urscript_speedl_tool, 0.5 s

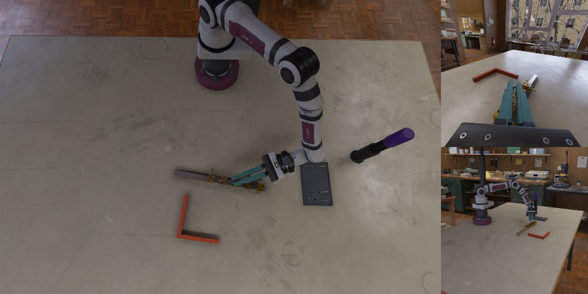R 57 705 115, -93 17 -33, -33 0 94, 6. Camera 781, 1 95 30, 100 -1 0

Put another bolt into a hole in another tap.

speedl(in_tool([-0.004, 0.000, 0.001, -0.02, -0.03, -0.12]), a=5)
rq_move(255)
